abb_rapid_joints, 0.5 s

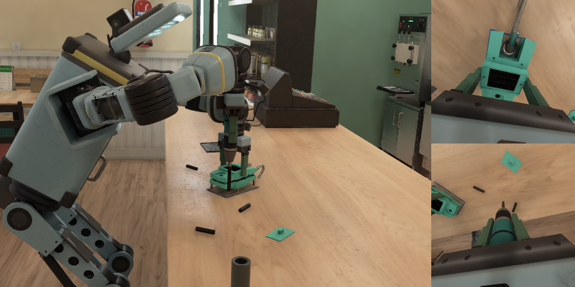R joints 143 60 -93 111 -73 102 -128, 456 -307 260, 0 0 -100, 1 -100 0, 37. L joints 109 9 -83 86 78 -95 -66, 504 -14 73, 0 0 -100, 62 -78 -1, 85. Torso joints 356. Base. Camera 293 -1575 578, 9 96 -26, 100 -9 2
T_ROB_R: MoveAbsJ [143.2,60.1,-92.8,111.0,-73.4,101.5,-128.0], vmax, fine, tool0;
T_ROB_R: g_MoveTo 36.9;
T_ROB_L: MoveAbsJ [108.9,9.1,-82.7,86.0,78.2,-94.9,-65.9], vmax, fine, tool0;
T_ROB_L: g_MoveTo 85.2;
Set_torso [356.0];
Set_base [0.0,0.0,0.0];

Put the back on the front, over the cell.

T_ROB_R: MoveAbsJ [143.3,60.0,-92.8,110.9,-73.3,101.7,-127.9], vmax, fine, tool0;
T_ROB_R: g_MoveTo 0.0;
T_ROB_L: MoveAbsJ [108.4,9.1,-83.0,86.0,77.7,-94.5,-65.9], vmax, fine, tool0;
T_ROB_L: g_MoveTo 78.2;
Set_base [0.0,-0.1,0.0];
